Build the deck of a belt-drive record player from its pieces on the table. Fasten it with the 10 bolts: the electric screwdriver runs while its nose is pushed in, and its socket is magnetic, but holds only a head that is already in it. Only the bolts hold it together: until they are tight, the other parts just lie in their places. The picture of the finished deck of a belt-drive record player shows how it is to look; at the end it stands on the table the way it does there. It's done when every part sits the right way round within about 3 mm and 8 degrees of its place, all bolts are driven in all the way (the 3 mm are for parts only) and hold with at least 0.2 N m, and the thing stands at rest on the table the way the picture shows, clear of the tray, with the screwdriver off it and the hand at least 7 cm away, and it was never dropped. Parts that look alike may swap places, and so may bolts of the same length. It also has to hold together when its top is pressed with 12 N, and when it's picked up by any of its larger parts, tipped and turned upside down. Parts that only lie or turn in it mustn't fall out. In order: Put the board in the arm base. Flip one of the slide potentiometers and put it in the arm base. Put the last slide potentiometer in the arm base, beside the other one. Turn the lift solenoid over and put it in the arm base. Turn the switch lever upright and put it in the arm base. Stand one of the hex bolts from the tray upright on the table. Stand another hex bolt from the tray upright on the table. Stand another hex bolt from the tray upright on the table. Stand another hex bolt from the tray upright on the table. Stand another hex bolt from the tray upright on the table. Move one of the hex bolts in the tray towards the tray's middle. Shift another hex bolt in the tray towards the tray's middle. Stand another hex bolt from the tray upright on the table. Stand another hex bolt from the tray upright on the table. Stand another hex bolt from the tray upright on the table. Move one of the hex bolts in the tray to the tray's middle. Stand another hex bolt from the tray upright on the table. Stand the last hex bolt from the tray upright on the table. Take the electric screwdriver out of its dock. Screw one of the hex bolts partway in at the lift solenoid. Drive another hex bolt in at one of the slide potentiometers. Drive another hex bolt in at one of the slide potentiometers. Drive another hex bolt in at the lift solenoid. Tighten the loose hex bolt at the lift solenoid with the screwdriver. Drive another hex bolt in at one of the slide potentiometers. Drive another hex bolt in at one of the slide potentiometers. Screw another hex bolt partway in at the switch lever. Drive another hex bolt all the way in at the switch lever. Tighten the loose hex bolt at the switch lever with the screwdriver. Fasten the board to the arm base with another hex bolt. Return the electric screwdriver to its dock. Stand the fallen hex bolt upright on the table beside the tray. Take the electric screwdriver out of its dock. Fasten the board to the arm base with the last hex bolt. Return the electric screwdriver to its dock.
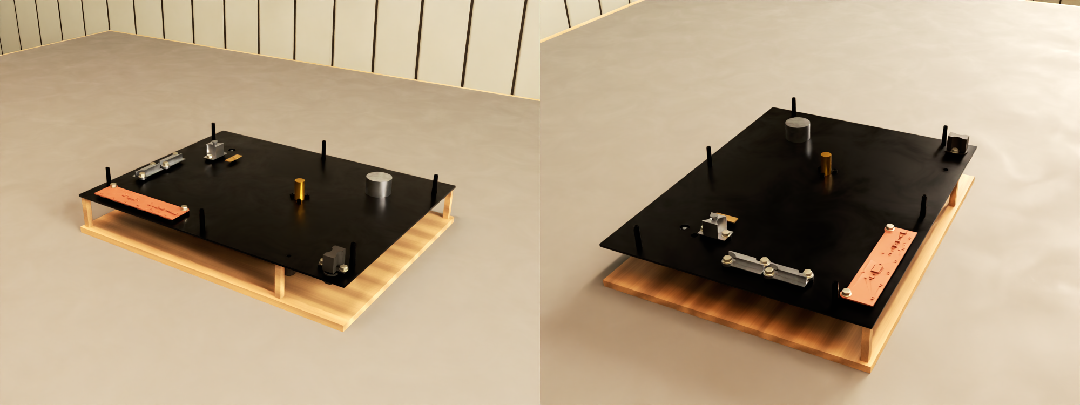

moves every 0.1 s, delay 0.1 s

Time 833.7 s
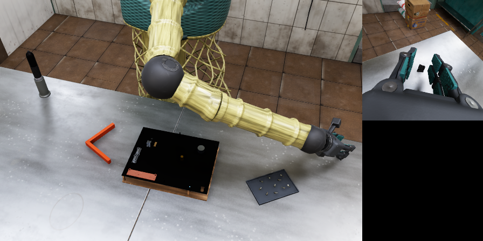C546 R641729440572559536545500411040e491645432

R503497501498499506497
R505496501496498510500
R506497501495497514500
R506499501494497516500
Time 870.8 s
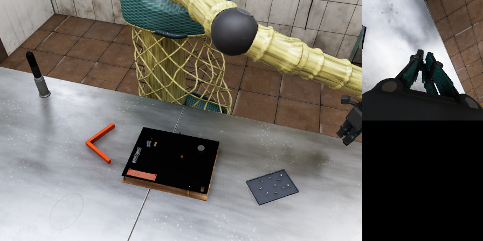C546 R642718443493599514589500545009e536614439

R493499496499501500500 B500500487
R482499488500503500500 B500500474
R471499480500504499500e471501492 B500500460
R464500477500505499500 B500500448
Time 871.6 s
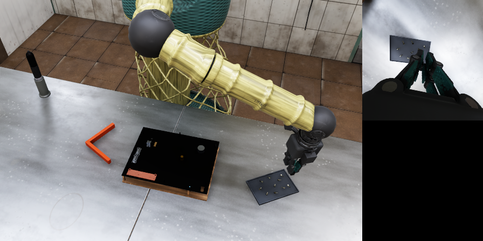C546 R582718411498599515599500516009e479614437

R484499496500502500500 B500500423
R493499499500501500500 B500500426
R503499501 B500500431
R513499502500499501500 B500500438
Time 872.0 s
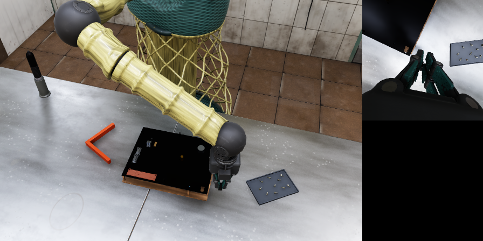C546 R527718400502599516599500490009e433614451

R521499502500497500500e516502494 B500500448
R529499501500496500500 B500500460
R536500500500495501500 B500500473
R543500499500494501500e534500486 B500500486
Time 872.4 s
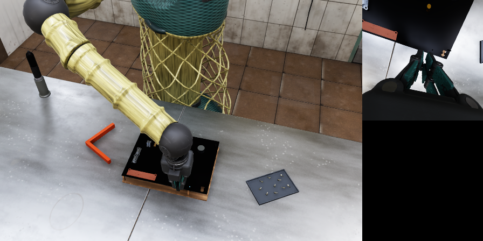C546 R500718400504599516597500478009e414614463

R545500499499494500500
R540499500499495500500
R527500501500497500500
R514500501
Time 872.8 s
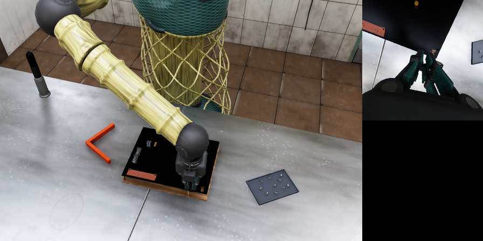C546 R512718399502599516599501483009e424614459

R506500500
R502499500
R501499501500499500500
hold
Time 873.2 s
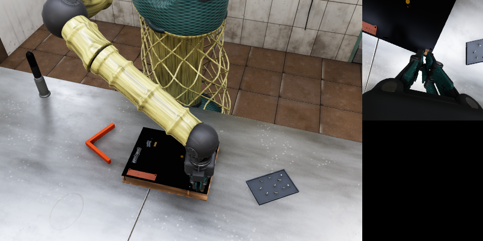C546 R516718399502599516599500484009e428614458

hold
R499500500
R500500500
hold
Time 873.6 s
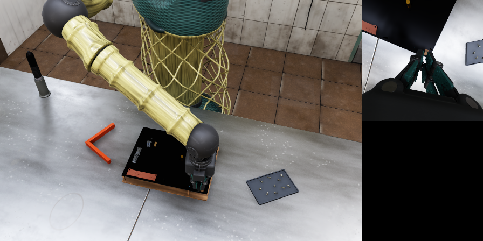C546 R516718399502599516599500485009e428614458

R501499501
hold
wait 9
R501500500500503500500
R501500500499507500500
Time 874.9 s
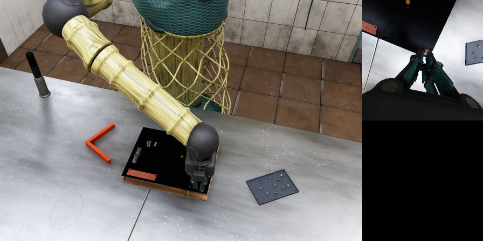C546 R516718399502599516599500485009e428614458

R501500500499512500500
R500500501499516500500
R501501501499518501500
R501501500498519501500e496498502
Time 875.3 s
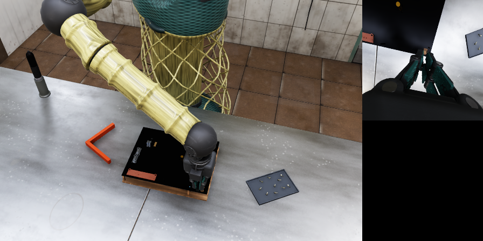C546 R516718399505599514594500466009e427613458

R501500500498519501500
R501500501499518500500
R501500501499518500500
R501502500499519501500
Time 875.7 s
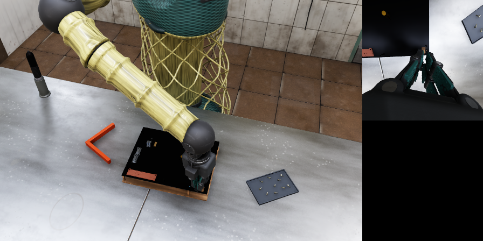C546 R517719399507599511581500441009e426611459

R501502499498519502500e500496500
R502501500498519501500
R501501500499519501500
R501501501499518501500
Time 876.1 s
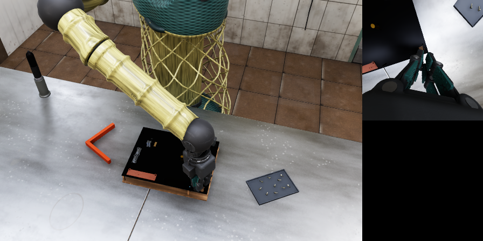C546 R517720399508599506561500421009e426609459

R501500500499518501500
R501501500499519502500e502496500
R500501500500519502500
R500501500500518501500
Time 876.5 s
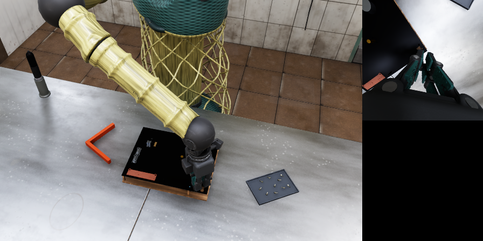C546 R517720399507600503537500407009e427607459

R501501500499518501500
R502501500499519502500
R502500500500519502500
R501501500500519502500e505496500
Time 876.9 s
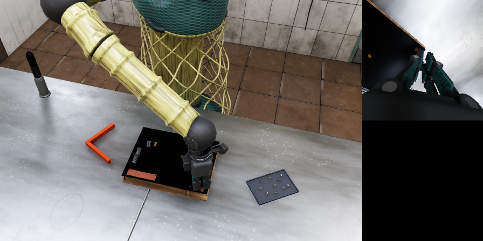C546 R518721399505600501510500400009e429604459

R500501501500519501500
R500501501500518502500
R501500500500518502500
R502501500500519502500
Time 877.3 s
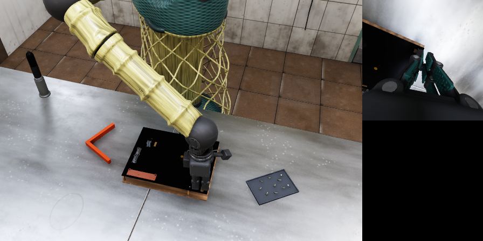C546 R518721399503600499482500402009e431602459

R501501501501519501500e506498499
R500501501501518501500
R500502500500518501500
R502501500500519502500
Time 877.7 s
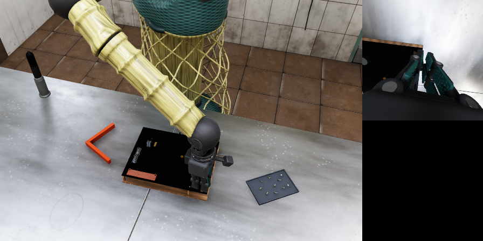C546 R518722399501600500455500411009e434600459

R502501501501519502500e507498499
R501500501501519502500
R500501500501519501500
R500501499501518501500
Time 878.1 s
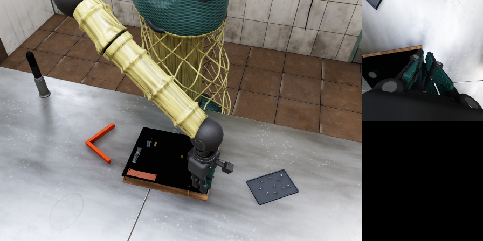C546 R518723399499600501432500427009e438599458

R501501500501518501500
R501500501501519501500e504499499
R501501501501519501500
R500502501501519501500
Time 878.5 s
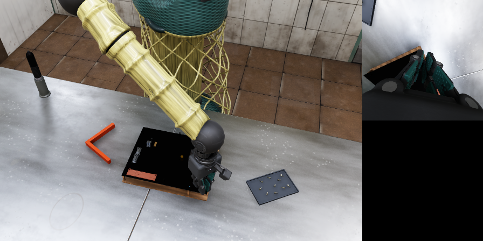C546 R518723399498600503414500449009e441598458

R501501500501518501500
R501500500502518500500
R501501501502519500500e502502500
R500501501501519500500
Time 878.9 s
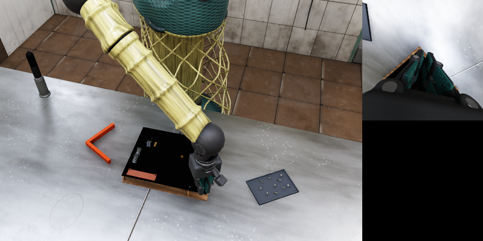C546 R519724399498600506403500474009e443597457

R500501500501518501500
R501500500502518500500
R502501501502518500500e502501499
R501501501501517500500
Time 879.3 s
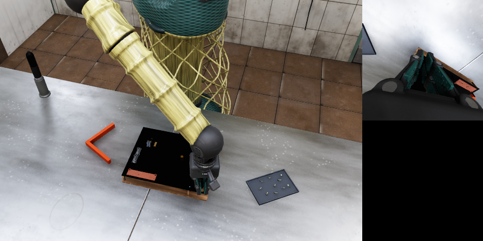C546 R519725399500600508400500502009e445596458

R500501500501514500500
R501501500501511500500
R501501500501508500500
R501500500500506500500
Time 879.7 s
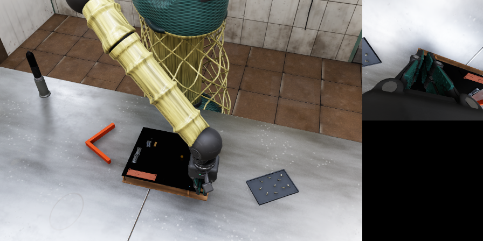C546 R519725399502600510402499521009e445596457

hold
R500499501500501500500
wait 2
R501500500
hold
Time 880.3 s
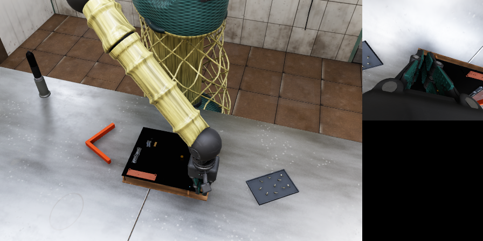C546 R519725399502599510403500525009e446596457

hold
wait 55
R500500500
R499501498
R498503497
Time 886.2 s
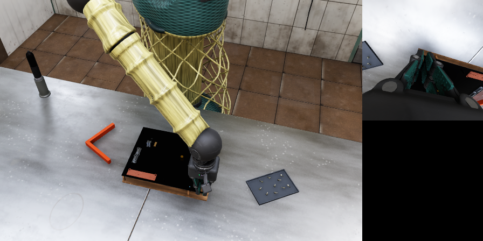C546 R519725398502599510403500525009e446596457

R498504497501500500500
R499505499
R500504500
Re498503499
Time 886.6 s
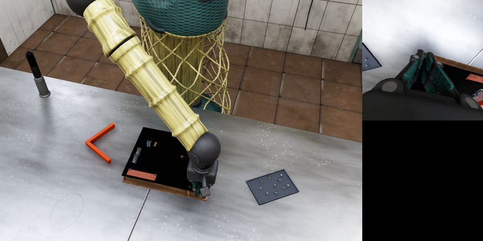C546 R518728397502599511403499525009e446598457

R500501501
hold
R501502500
R501501500
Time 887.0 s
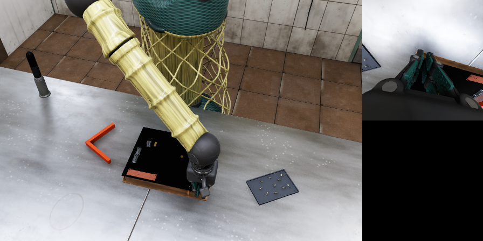C546 R518728397502599511403499525009e446599457

R500501501
R500501501
hold
R500502500
hold
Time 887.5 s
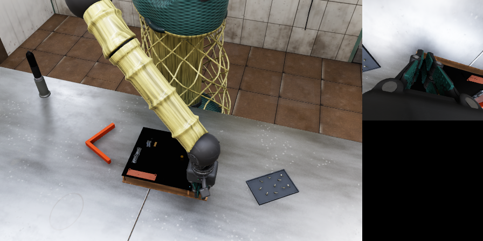C546 R518729397502599511403499525009e446599456

R500500500
hold
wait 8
R500500501
R500500502499501501500
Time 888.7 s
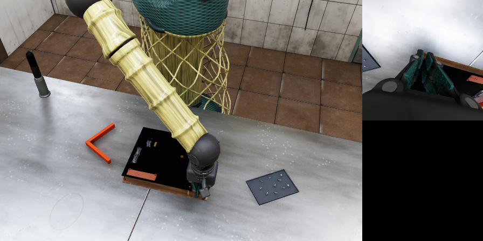C546 R518729397502599511403499525009e446599456

R500500503
R501500503
R501500502
R501500502
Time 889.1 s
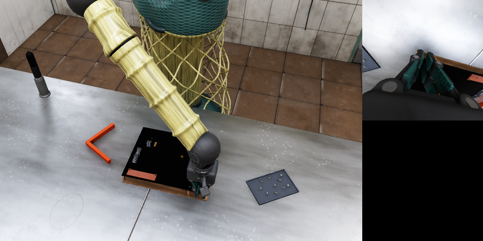C546 R518729398502600510403499526009e446598457

hold
R501501502
hold
hold
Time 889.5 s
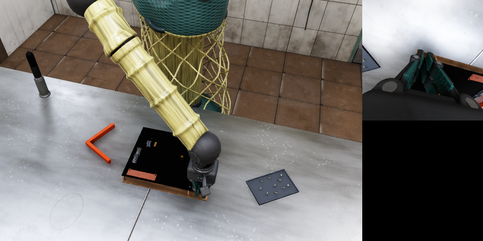C546 R518729398501600510403499526009e446598457

R500500501
hold
hold
hold
hold
R501500502
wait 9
R501501501
hold
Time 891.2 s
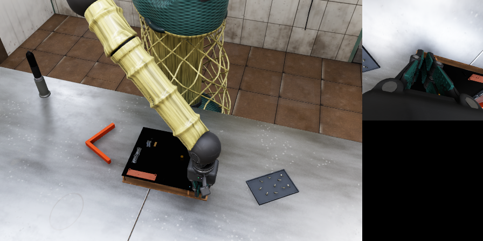C546 R518729398501600509403499526009e447598457

R501502501
hold
R500502501
hold
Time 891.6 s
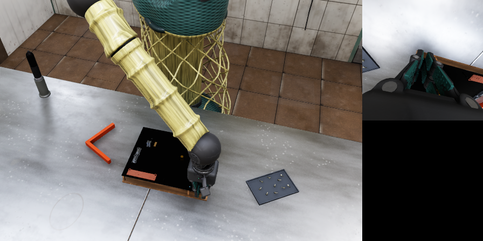C546 R518730398501600510403499526009e447598456

R500502501
hold
R501501501
R501501500
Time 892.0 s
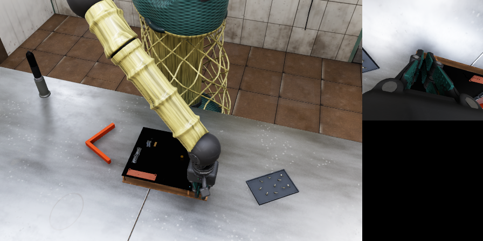C546 R518730398502600510403499526009e447599456

R501502500
hold
R500500500
hold
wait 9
